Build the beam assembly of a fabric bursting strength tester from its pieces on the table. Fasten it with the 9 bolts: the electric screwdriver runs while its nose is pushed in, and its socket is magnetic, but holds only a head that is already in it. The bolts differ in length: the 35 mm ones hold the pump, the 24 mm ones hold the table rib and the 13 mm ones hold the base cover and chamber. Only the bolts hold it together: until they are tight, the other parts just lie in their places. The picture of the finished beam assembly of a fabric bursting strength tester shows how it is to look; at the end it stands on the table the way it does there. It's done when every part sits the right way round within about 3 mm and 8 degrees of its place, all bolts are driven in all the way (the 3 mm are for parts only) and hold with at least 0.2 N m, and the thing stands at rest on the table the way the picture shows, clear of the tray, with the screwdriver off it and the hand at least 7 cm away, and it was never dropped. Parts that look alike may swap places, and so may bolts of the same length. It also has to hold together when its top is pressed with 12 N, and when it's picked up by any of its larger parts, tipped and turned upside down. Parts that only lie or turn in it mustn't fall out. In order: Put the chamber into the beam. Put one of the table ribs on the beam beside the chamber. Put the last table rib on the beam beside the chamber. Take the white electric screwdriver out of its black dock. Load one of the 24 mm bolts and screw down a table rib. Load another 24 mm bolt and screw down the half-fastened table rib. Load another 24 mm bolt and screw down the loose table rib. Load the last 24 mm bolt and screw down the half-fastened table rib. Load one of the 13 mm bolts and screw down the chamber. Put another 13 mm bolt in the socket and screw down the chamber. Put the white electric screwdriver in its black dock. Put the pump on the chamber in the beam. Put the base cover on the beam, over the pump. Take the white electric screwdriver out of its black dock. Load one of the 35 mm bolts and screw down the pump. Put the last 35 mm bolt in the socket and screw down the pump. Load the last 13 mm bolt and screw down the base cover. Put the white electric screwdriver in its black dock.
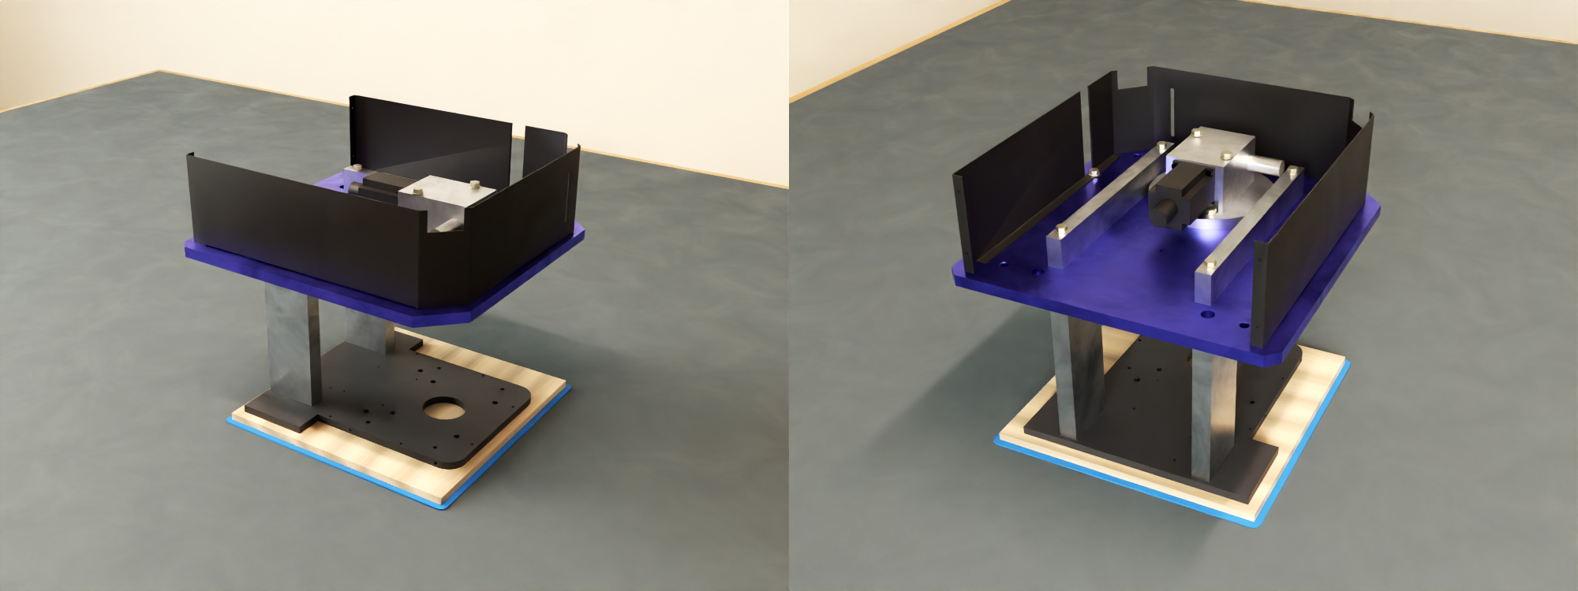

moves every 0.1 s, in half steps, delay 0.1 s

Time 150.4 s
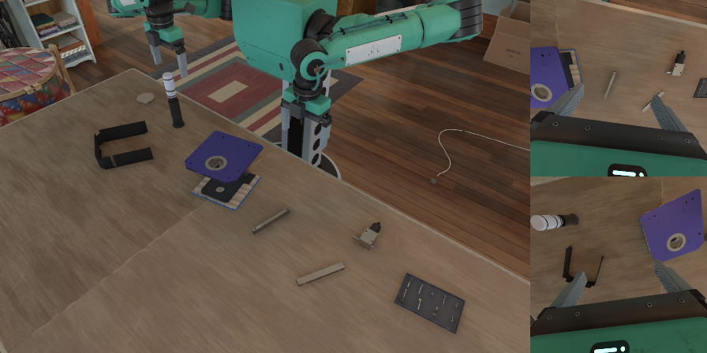C545 R429636497499600500575501434110e380611570 L523655440500600500575500434110e611589470

R499498503 L499498503
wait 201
R496498512 L498504501500500500489
R485500527500498500500e486484529 L492520496500502500500
R469500547500496500495e474466561 L483544490500506500469
R452498571500496500500e466450593 L474566484500508500500
R439496585500496500493e465456608 L468580481498510501472
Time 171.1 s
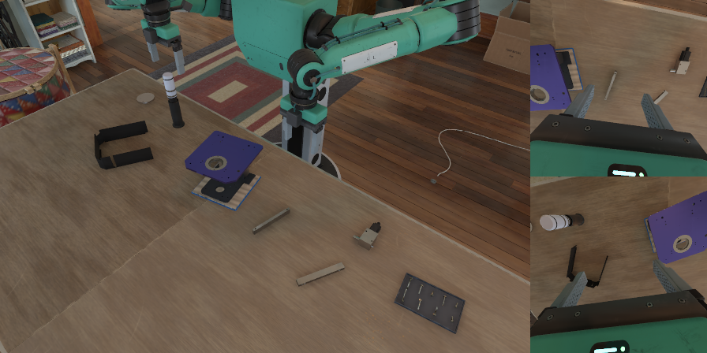C545 R424636504499600500577501436105e377608577 L520662438500600500574500432076e608589468

R437494589499494498500e470462612 L464586476498510501500
R438494590499494498497e472482608 L462590473498510501471
R436494594500494500500 L461594471498510501500
R436500594500494500496 L460594474498510501494
R439504592502494499500e481526597 L460592474498510501500
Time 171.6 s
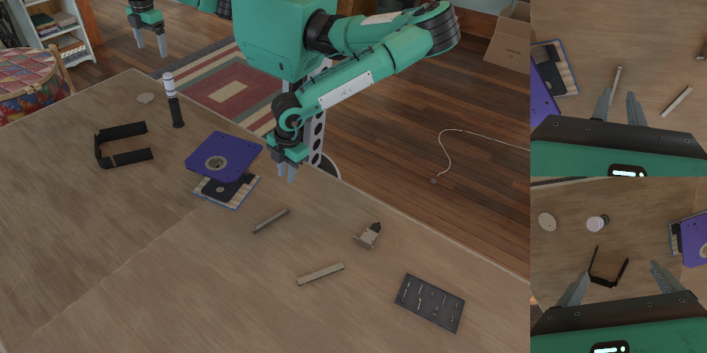C545 R408635527499600499580500440095e369601606 L511686431500600500567500426023e593591459

R444506591503494501497 L462588475498510501500
R446504595501494502500 L469588475498510501500
R446508595500494500497 L478576481498508501500
R444518591500496500500e502536600 L490558492
R445536586501496502500 L497536499
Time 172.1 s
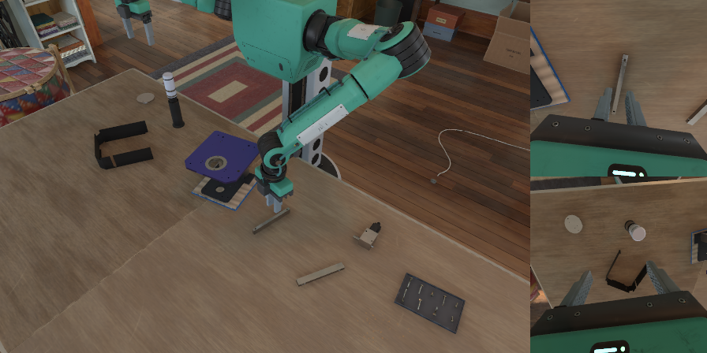C545 R392637551500600499583500444089e365609634 L502708425500600500561500421023e576599450

R451558577501496502500 L500516500
R458576567502496499500
R468584556502496499500
R474588547e517536561
R476588543501498502500 L501498502
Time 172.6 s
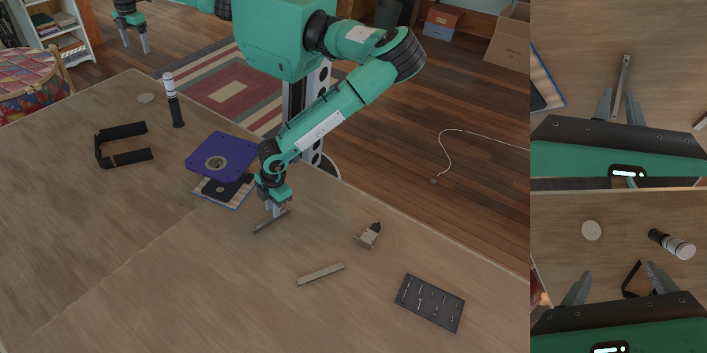C545 R381656569500600500585500447089e368622657 L502712425500600499561500421023e574601449

R474594544
R475596541500498500500
R475598538500496500500
R478594539
R479592541498498501500
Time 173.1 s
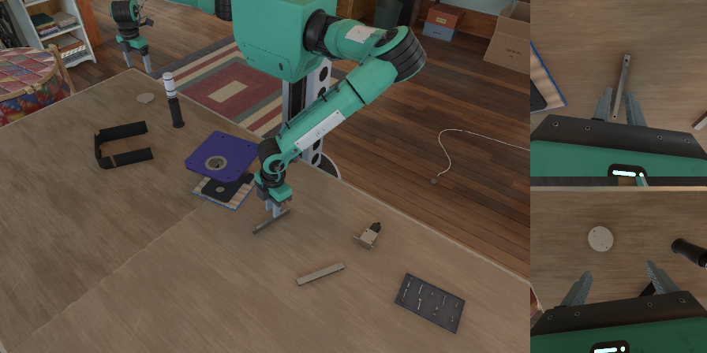C545 R374681580500600501586500449089e374630671 L502712425500600499561500421023e574601449

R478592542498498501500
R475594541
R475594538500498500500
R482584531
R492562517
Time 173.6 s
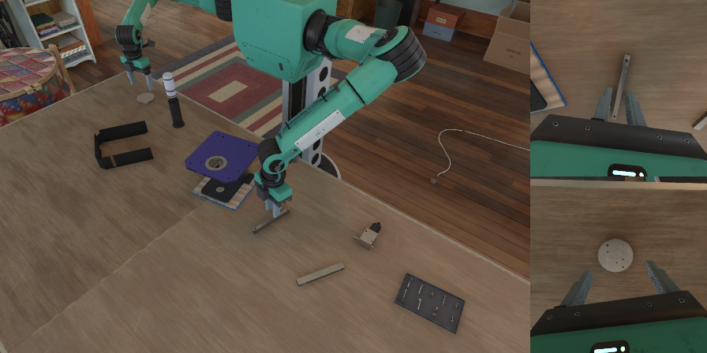C545 R368707590500600501587500451089e379635680 L502712425500600499561500421023e574601449

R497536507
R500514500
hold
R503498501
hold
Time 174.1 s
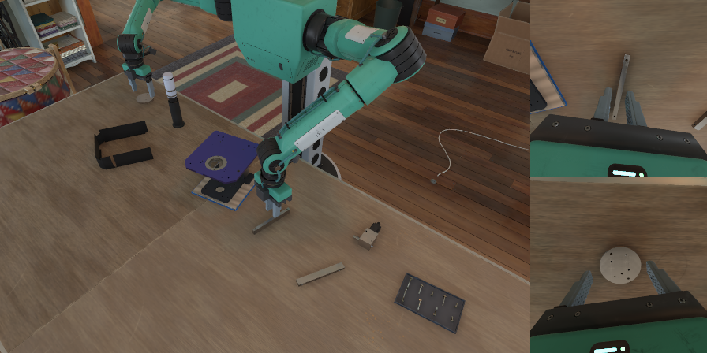C545 R367714592500600500587500451089e379636681 L502712425500600499561500421023e574601449

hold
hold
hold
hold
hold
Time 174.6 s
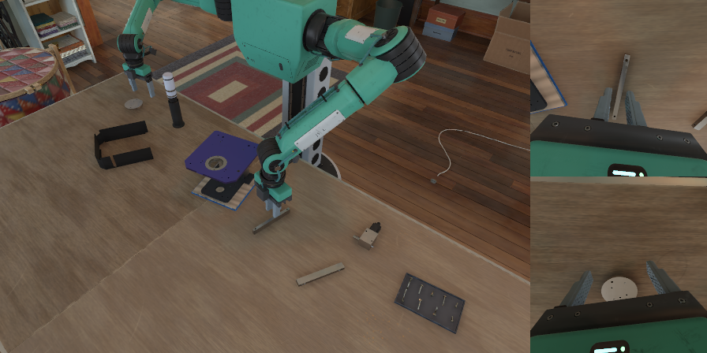C545 R367714592500600500587500451089e380636681 L502712425500600499561500421023e574601449

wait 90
R496498493
R485498481
R473498467500504500500e476496461
R462498455499506503500
R462496455499506503500
R471496464
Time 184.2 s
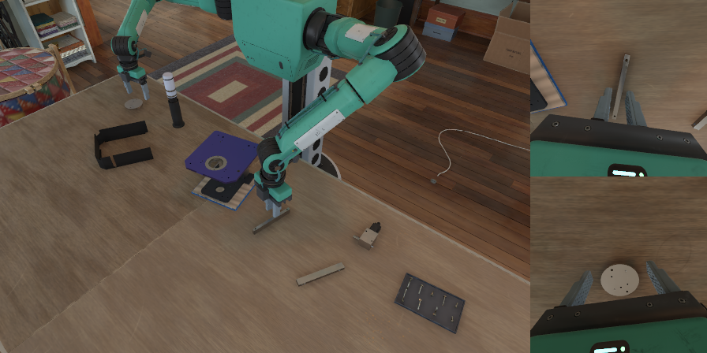C545 R361714585500600500586501449089e375635674 L502712425500600499561500421023e573600448

R483494478500504500500
hold
R500498500
hold
hold
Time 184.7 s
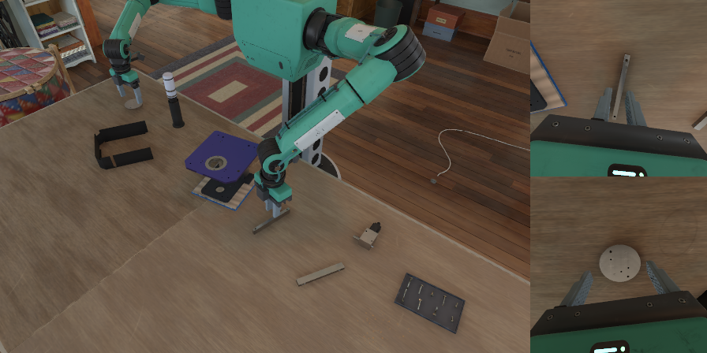C545 R357713580499600501585501447089e372636669 L502712425500600499561500421023e573601448

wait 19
R503508501
R502522499
R502528499
R503526501
R502516503498500501500
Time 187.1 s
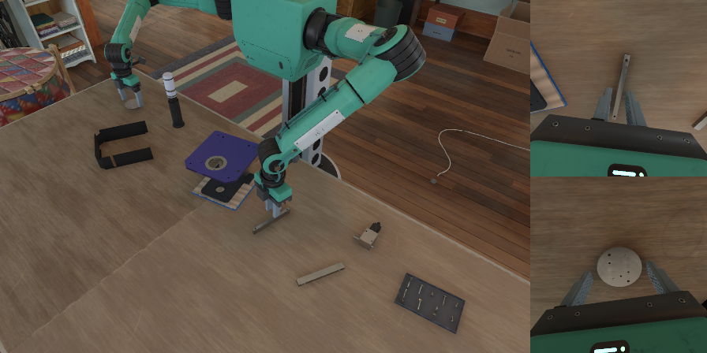C545 R357718580500600501585501447089e372637668 L502712425500600499561500421023e573601448

hold
hold
R502498499500500500460
R502498499500500500460
R501498502500500500460
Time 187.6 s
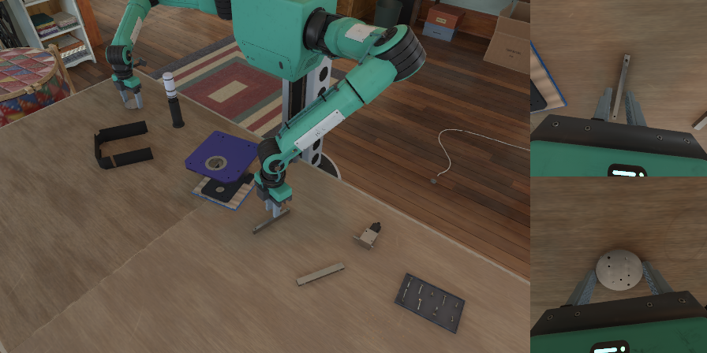C545 R357719580499600500585501447074e372637668 L502712425500600499561500421023e573601448

R501498502500500500490
R501498502500500500490
R501498502500500500490
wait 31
R503484501
R506466498
R514440488
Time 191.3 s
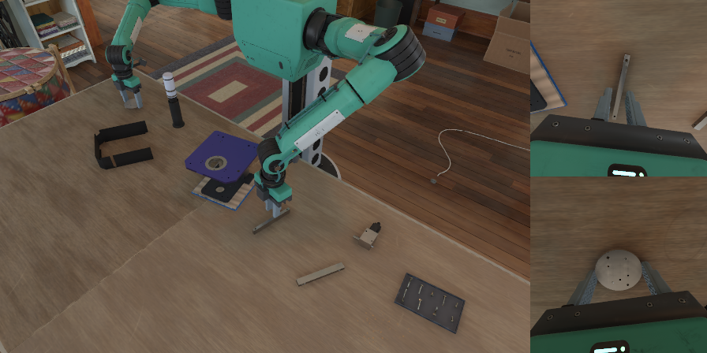C545 R357719580499600500585501447074e372637668 L502712425500600499561500421023e573601448

R524422474
R534414460
R541412453500498500500
R543414449
R549414447e479478447
